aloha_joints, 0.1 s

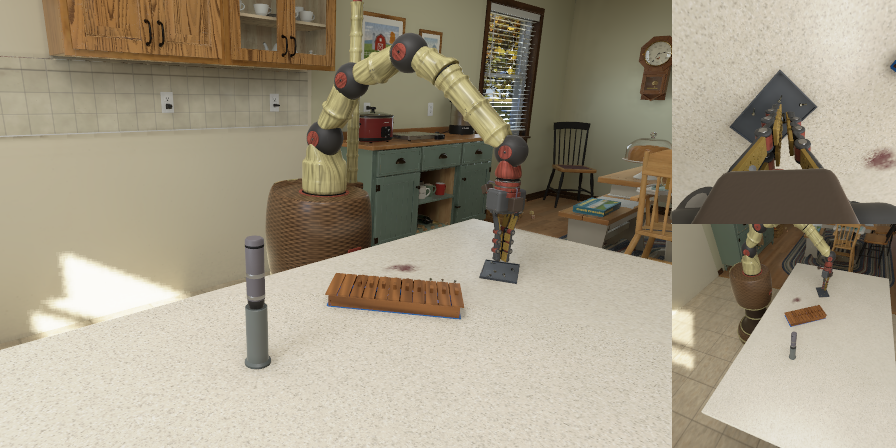R joints -6 31 29 73 0 47 25, 695 74 62, 1 0 -100, -32 -95 0, 6. Torso joints 154. Base. Camera 1307 -1064 474, -72 64 -27, 66 75 2
[-0.111, 0.544, 0.498, 1.272, -0.004, 0.820, 0.441, 0.05, 0.154, 0.000, 0.000, 0.000]

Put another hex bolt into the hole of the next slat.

[-0.041, 0.470, 0.519, 1.344, 0.002, 0.805, 0.426, 0.03, 0.154, 0.000, 0.000, 0.000]
